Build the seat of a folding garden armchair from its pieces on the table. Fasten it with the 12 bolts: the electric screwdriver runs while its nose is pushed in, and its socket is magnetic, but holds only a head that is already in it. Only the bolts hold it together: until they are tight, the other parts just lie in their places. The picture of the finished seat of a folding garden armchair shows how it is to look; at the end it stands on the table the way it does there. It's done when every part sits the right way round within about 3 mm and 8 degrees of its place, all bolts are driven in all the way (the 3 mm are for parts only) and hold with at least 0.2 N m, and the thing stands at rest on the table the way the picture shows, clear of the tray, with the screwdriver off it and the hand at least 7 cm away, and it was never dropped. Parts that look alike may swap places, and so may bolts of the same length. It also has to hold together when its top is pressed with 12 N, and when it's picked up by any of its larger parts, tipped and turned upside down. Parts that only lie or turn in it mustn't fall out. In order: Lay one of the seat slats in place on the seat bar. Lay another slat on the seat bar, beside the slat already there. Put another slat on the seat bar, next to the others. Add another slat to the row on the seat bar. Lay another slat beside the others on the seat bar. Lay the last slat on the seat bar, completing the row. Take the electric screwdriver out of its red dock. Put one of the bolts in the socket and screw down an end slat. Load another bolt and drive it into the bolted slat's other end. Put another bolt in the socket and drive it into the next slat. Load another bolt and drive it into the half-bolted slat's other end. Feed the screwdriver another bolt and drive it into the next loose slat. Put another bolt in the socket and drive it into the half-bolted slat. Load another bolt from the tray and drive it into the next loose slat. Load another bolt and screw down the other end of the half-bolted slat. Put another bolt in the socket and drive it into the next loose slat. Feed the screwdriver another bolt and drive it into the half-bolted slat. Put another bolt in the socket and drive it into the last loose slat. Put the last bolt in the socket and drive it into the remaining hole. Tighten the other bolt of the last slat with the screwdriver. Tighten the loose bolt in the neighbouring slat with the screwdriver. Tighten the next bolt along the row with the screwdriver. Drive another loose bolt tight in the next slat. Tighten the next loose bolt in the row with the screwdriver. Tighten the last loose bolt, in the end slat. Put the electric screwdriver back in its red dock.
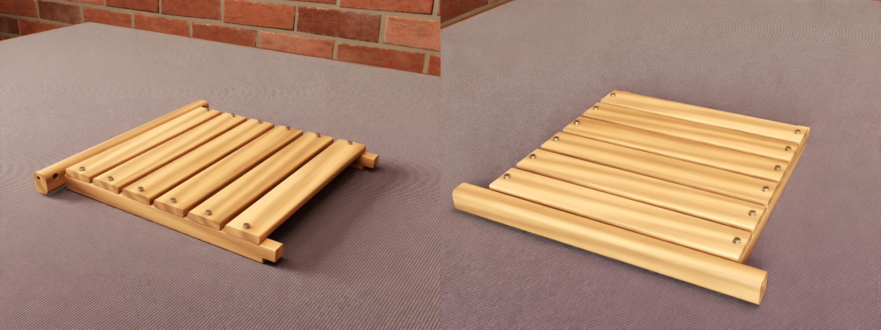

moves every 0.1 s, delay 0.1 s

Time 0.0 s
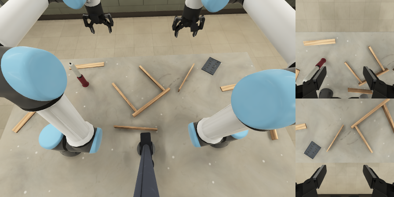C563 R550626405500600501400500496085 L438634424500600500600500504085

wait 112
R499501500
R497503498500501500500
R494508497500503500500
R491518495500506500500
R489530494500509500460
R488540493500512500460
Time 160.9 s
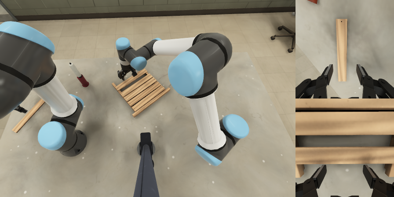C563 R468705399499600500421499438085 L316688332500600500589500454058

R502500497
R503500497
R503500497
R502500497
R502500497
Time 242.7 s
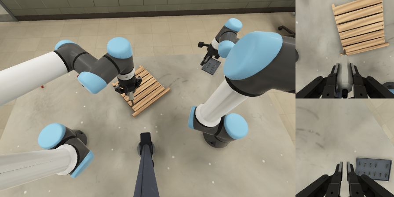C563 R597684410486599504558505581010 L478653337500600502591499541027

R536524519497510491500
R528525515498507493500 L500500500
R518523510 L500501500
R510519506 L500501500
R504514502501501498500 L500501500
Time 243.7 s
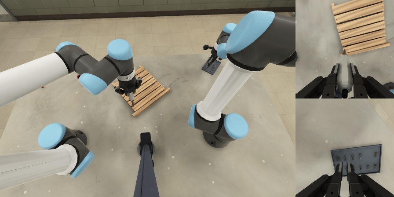C563 R615700419500600500570500571010 L478655337500600502591499541027

hold
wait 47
R501502500 L500500500
R501504500 L501501499
R501505500 L501501499
R500506499500499500500 L501501498499500500500
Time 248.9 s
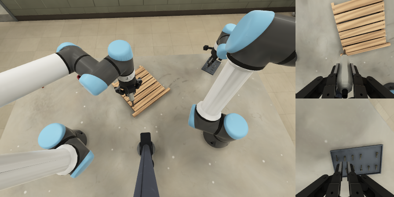C563 R616701419500600500570500571010 L478655337500600502591499541027

R500506499 L500501498
R501506500 L500501499
R501505500 L501501499
R500505499 L501501499499500500500
R500503500 L500501499
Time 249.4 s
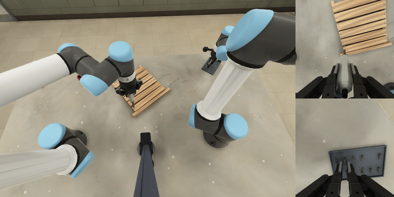C563 R616704419500600500570500572010 L479656336500600501591500541027

R500503500 L500501499
R500502500 L500501500500500499500
R500502500 L500501500
R500502501 L500501500
R500502500
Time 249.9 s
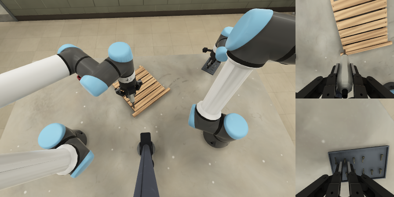C563 R616705419500600500570500572010 L479657336501600500591499541027

R500502500 L500501500
R500501500500500500503 L500501500
R500501500500500500503 L500501500
R500500500500500500503
R500500500500500500503 L500501500
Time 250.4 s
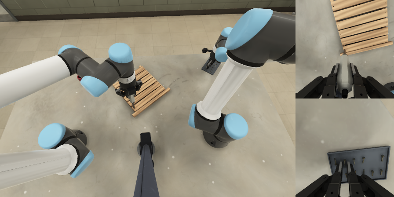C563 R616706419500600500570500572010 L479658336501600500591499541027

R500500500500500500494
hold
hold
hold
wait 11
R499500501
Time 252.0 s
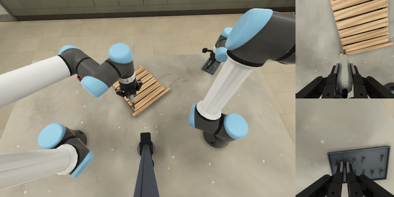C563 R616706419500600500570500572005 L479659336501600500591499541027

R498500502
hold
R499501501
hold
R500501500
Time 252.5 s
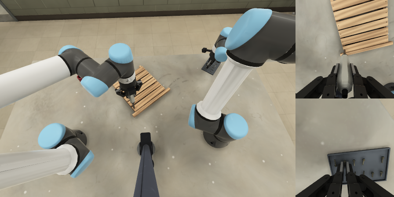C563 R615706419500600500570500572005 L479659336501600500591499541027

hold
R500501500
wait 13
R500501500500500500495
hold
hold
hold
hold
hold
hold
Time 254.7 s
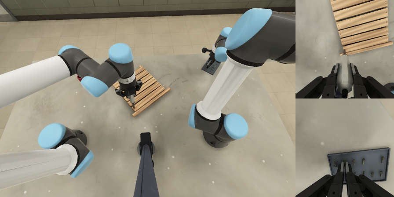C563 R615706420500600500570500572002 L479659336501600500591499541027

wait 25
R500500499
R500499499
R500495500 L500500500
R500488500 L500501500
R499480500 L500502500
R495474498500499501500
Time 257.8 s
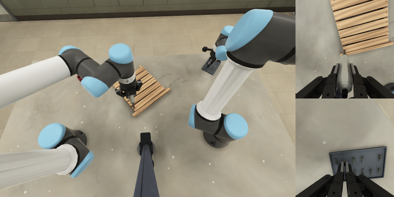C563 R615703419500600500570499572002 L479659336501600500591499541027

R490470495501499502500 L500501500
R480472490502497503500 L500501501
R471475486502494505500 L500501501
R463480482503492507500 L500501500
R458485480504491509500
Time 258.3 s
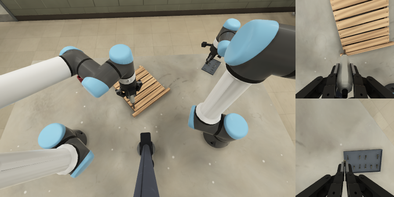C563 R607689415496600503566500575002 L479660336501600500591499541027

R456490479504490510500
R455492478503489510500 L500501500
R455494478503489510500 L499501500
R454496478504489511500
R454498477504489511500 L499501499
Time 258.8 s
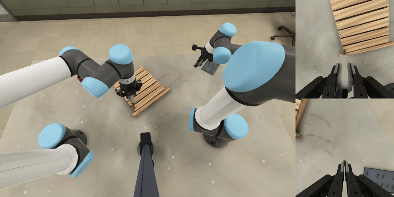C563 R580683403477597509549504587002 L478660336501600500591499541027

R455499477503489510500 L500501498
R455500478503489511500 L502501499
R454500478503489511500 L502501501
R455500477503489511500 L501501502
R455501477502489511500 L499502502
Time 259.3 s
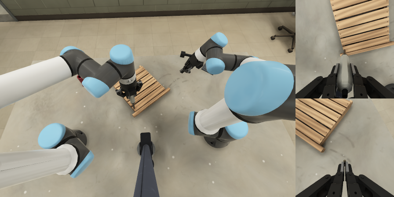C563 R558683392460591509531504595002 L479660336501600500591500541027

R455502477502489511500 L498502501
R455504477502489511500 L497501499
R455505477502490511500 L498501497
R454506477502490512500 L501501497
R455507478502489512500 L503501499
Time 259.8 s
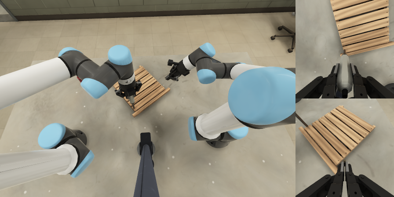C563 R531685379441581502509504600002 L478660336502600500591498541027

R456509478501489511500 L504501501
R456510479501490511500 L501501503
R457512479501490511500 L499501504
R461515481501491510500 L497501501
R466518484501493508500 L496501499
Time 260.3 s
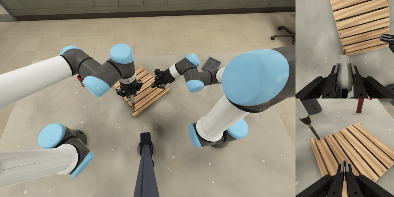C563 R509689369429570492490501600002 L479660337500600499591500541027

R475518489500496506500 L498501497
R485516494 L501501496
R493513497 L502501498
R498510499 L502501501
R500507500 L501502501
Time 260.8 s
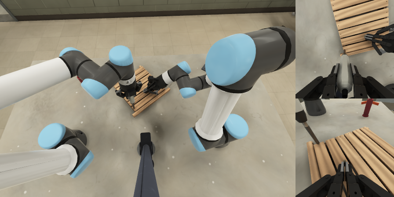C563 R497698364424564487483500599002 L479660336501600501591499541027

R500505500 L500503501
R500504500 L500503500
R500503500 L500503500
R500503500 L500503500
hold
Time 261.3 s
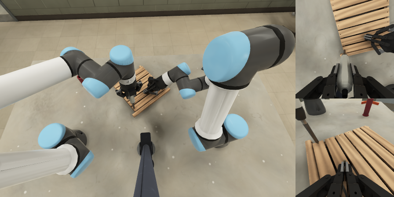C563 R497699364424564487483500599002 L479661336501600500591499541027

L500503500
hold
hold
hold
L500503500
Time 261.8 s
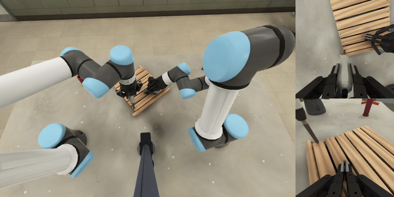C563 R497699364424564487483500599002 L479661336501600500591499541027

hold
hold
hold
hold
hold
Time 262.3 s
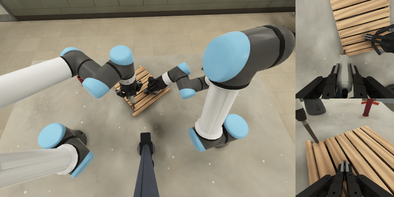C563 R497699364424564487483500599002 L479661336501600500591499541027

hold
hold
hold
hold
hold
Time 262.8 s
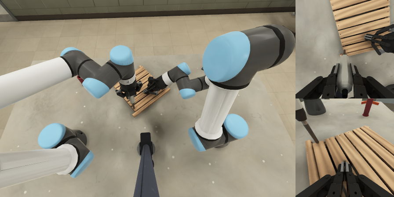C563 R497699364424564487483500599002 L479661336501600500591499541027

hold
hold
hold
hold
hold
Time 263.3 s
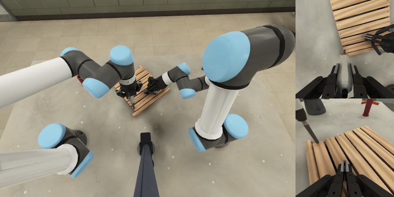C563 R497699364424564487483500599002 L479661336501600500591499541027

hold
hold
hold
hold
hold
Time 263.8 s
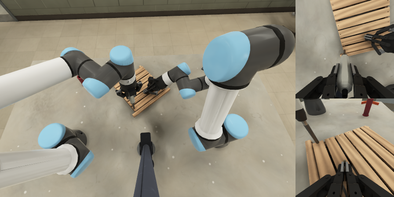C563 R497699364424564487483500599002 L479661336501600500591499541027

hold
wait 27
L500500500
L500498500
L500495500
L501490500
